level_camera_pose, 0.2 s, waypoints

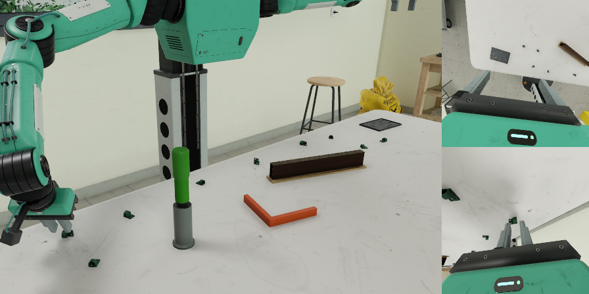R -339 462 714, 0 86 52, -100 0 -1, 19. L 617 39 1404, -1 100 0, -76 0 -65, 110. Base. Camera 500, 0 36 93, 100 0 0
R415616428500586552400500499019 L654510601499600500424500435110 B500500500

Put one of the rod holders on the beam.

R415617429
